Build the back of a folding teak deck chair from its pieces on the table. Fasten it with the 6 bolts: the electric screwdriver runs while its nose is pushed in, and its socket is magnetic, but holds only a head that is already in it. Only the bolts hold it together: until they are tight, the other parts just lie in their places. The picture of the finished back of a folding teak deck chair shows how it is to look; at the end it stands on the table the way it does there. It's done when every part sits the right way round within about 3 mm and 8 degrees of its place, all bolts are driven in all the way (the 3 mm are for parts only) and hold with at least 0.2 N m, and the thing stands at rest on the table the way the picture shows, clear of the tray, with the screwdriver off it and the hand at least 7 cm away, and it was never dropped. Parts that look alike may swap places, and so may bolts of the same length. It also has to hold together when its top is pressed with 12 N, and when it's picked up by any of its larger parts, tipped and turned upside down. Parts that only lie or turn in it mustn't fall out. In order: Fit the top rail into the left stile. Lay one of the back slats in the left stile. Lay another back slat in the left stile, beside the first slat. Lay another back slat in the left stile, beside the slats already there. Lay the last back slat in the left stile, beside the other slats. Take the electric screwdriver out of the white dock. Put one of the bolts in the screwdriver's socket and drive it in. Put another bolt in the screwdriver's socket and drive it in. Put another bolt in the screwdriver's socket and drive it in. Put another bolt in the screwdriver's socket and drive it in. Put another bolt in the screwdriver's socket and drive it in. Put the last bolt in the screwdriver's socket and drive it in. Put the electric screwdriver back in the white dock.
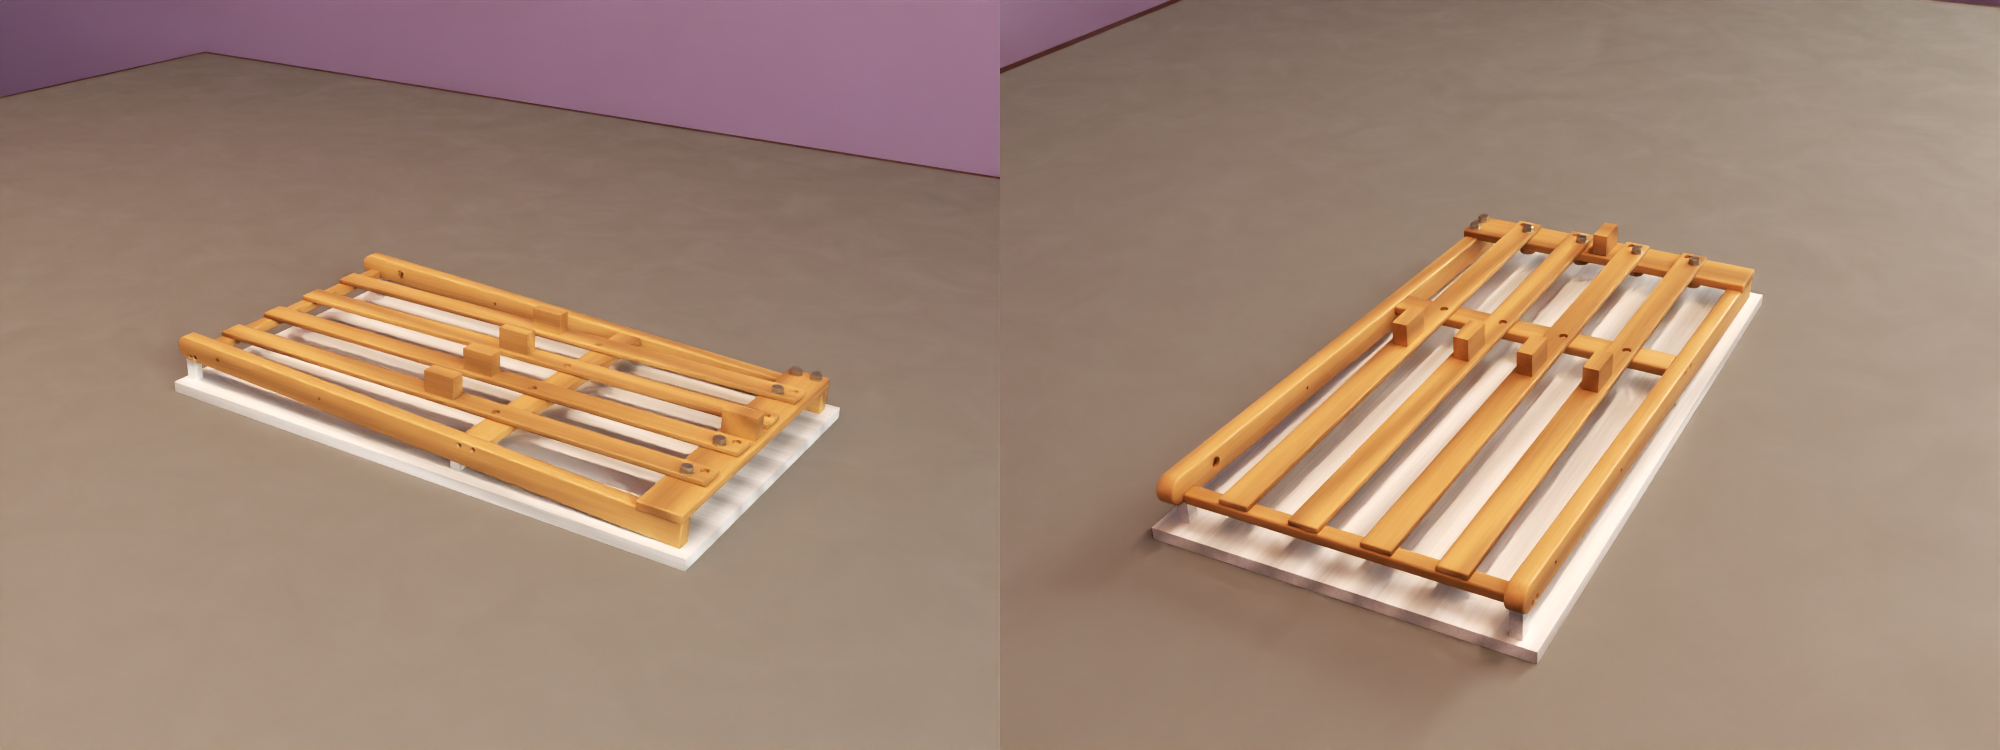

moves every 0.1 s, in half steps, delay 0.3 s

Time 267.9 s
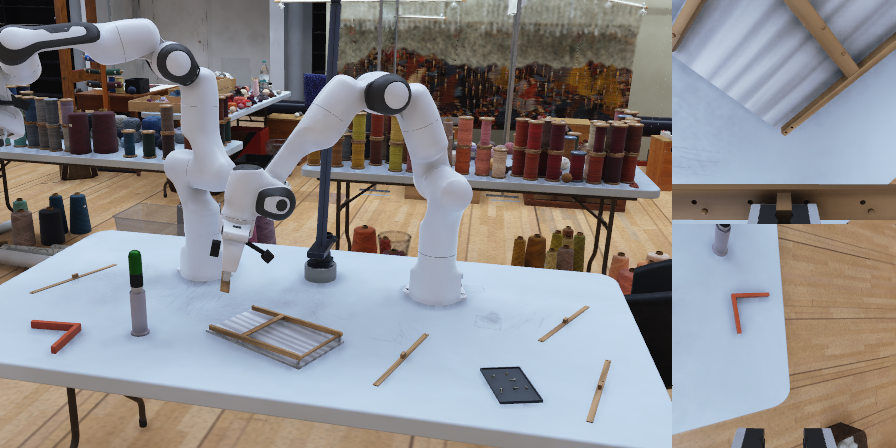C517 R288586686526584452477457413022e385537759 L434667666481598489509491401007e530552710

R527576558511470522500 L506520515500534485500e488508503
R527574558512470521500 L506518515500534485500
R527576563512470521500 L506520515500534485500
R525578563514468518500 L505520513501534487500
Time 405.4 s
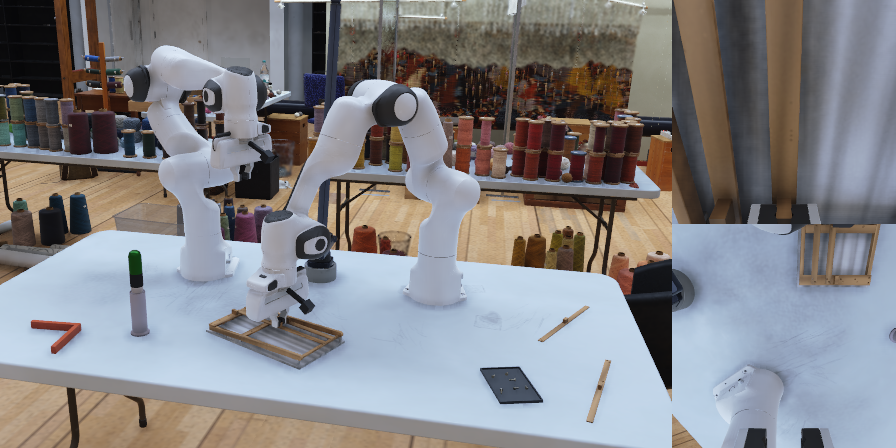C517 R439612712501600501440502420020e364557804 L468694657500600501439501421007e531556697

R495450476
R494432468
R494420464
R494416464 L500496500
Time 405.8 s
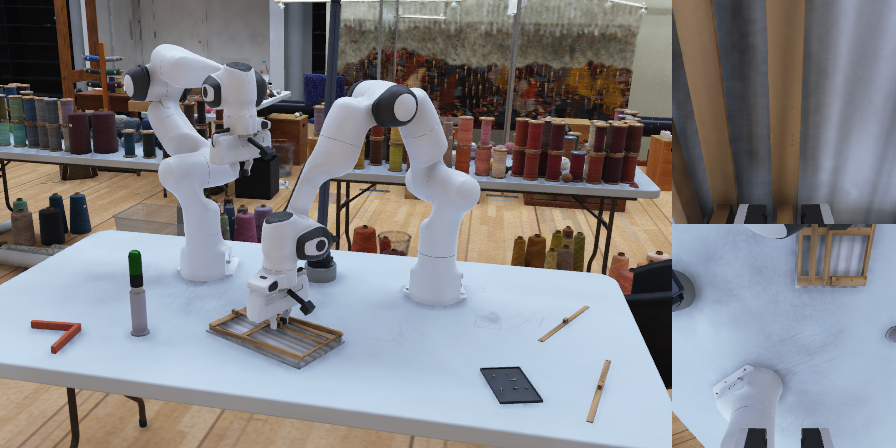C517 R439608710501600501440502420020e365556803 L469695657500600501439501421020e531556696

R493418466 L500488500500500500505
R495426472 L500470500
R495436476e498482462 L504452500
R497454482 L519430495
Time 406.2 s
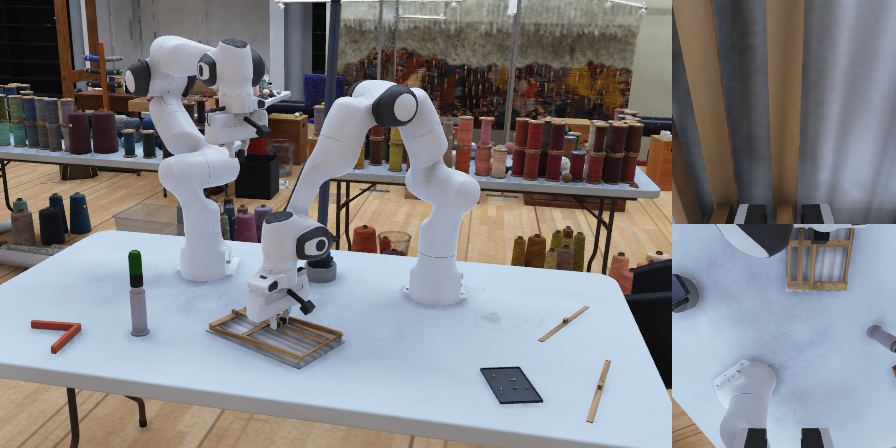C517 R438592703501600501440502420020e368552799 L469695657500600501439501421020e531556696

R497470486 L537418490
R500486494 L552410484
L561414485
R500500500 L566416483
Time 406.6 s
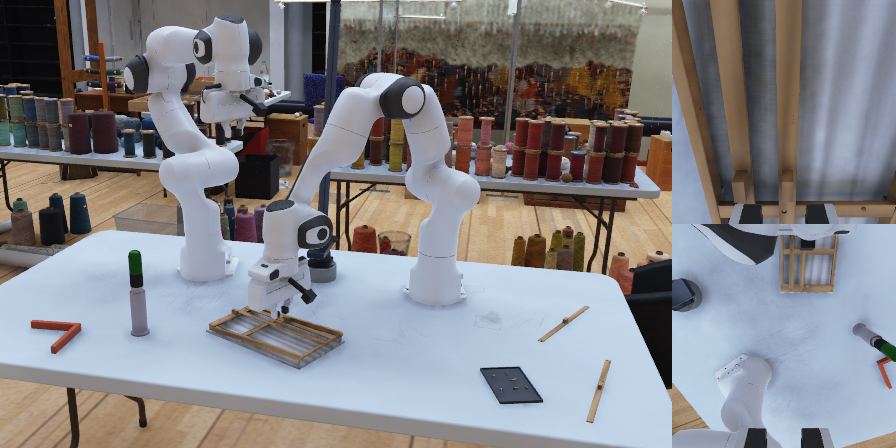C517 R436578698501600501440502420020e369548792 L470685657500600501439500421025e537550700

L570420481501500497503
L572422481
L572422481502500499495
L576424479
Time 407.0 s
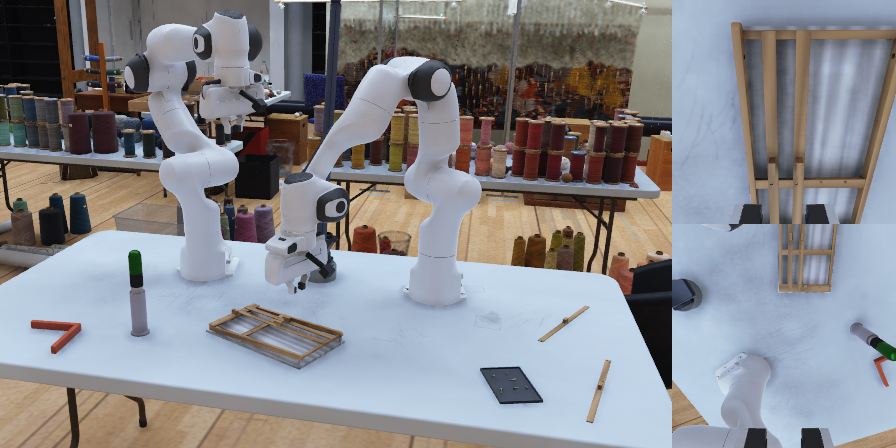C517 R436577697501600502440502420020e369548791 L482667654499600501439500421025e554541707

L584426478
L590436484
L595444491e581502552
L601458499
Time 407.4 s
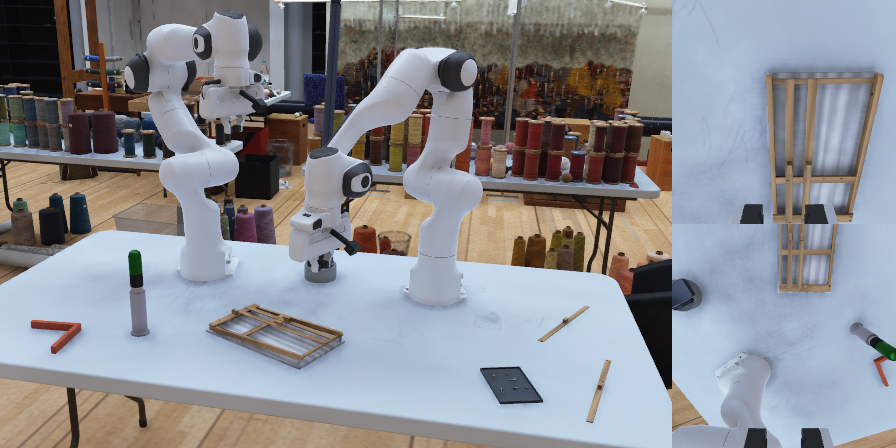C517 R436577697501600502440502420020e369548791 L497651650499600501439500421022e571536717

L607468505499498498500
L609484511499496498500
L608494513501494497500
L607500516501486497500
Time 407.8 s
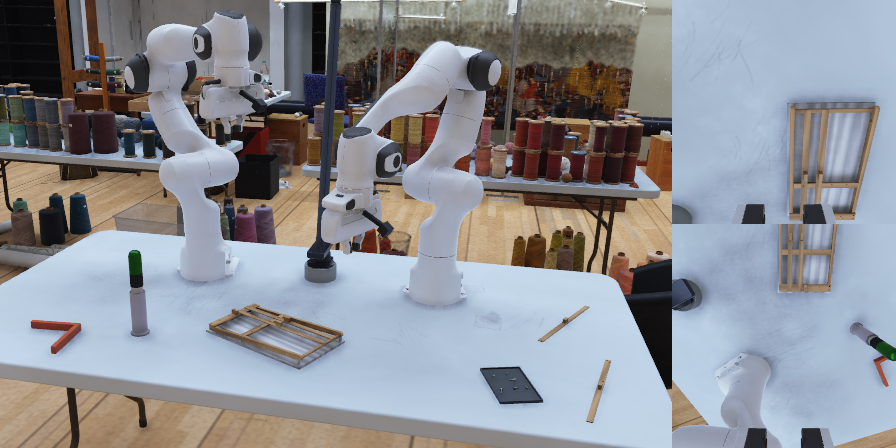C517 R436577697501600502440502420020e369548791 L516639648499600501439500421022e588536729

L606500514501476497500
L606502514501468497500
L609502515501464497500
L611500519499464498500
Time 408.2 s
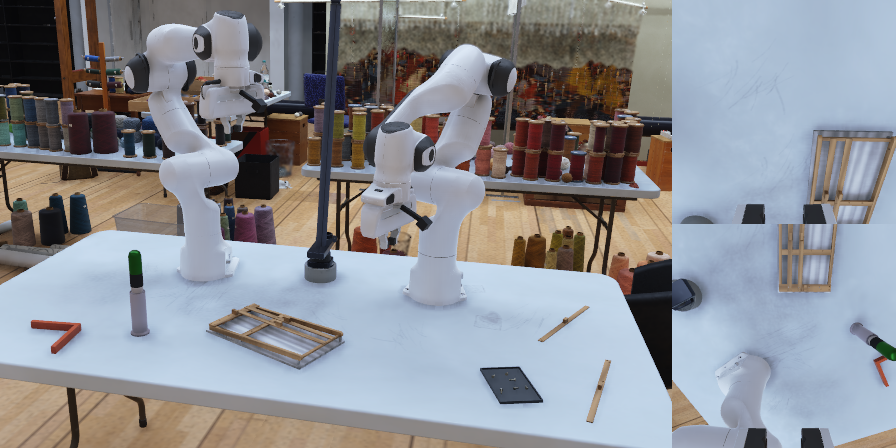C517 R436577697501600502440502420020e369548791 L539637651499600501443500418022e600541743

L609500520499464498500
L608500518499464498500
L611500515501462497500
L611498515501462497500
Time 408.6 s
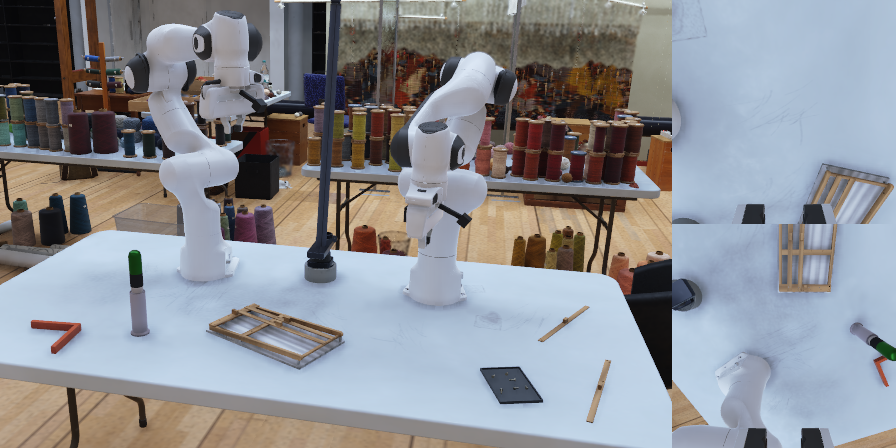C517 R436577697501600502440502420020e369548791 L558637653499600501461500408022e604549760

L609498515501464497500
L607498516499464498500
L610498517499462498500
L610502517501462497500
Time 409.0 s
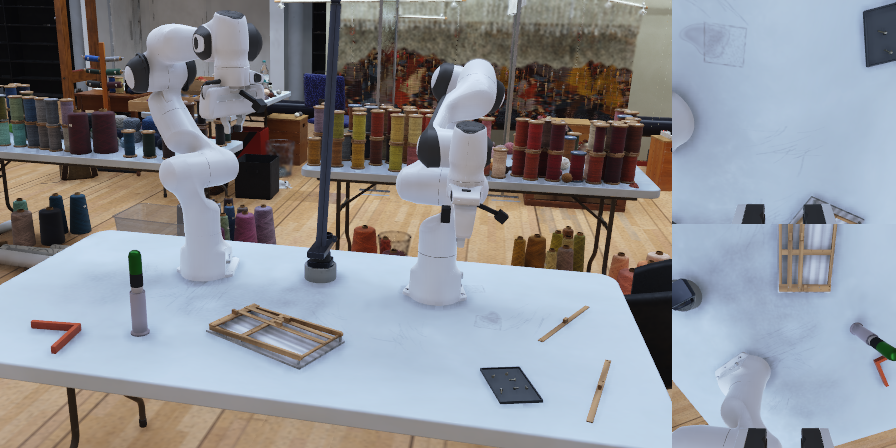C517 R436577697501600502440502420020e369548791 L581637657499600501486501401022e599555772

L609506520501462497500
L606514525501464497500
L604524530501464497500
L600534536501462497500
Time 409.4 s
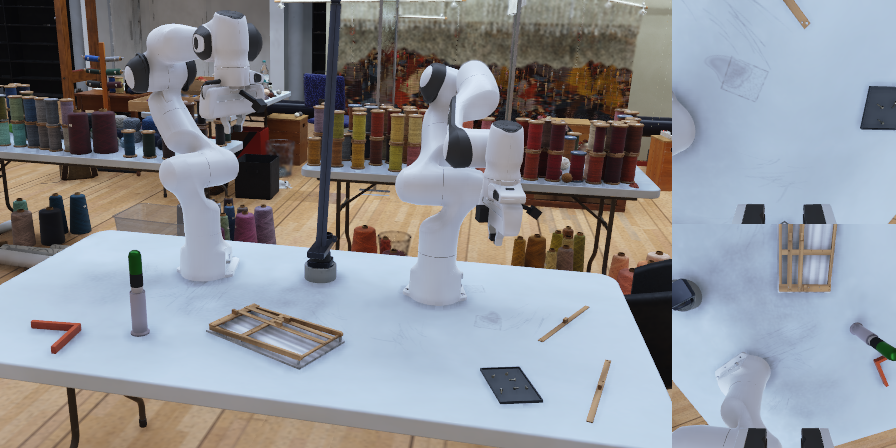C517 R436577697501600501440502420020e370548791 L606637661498600500515501401022e590555776

L595542540499462498500
L592548543499464498500
L589552547501464497500
L586554550501464497500
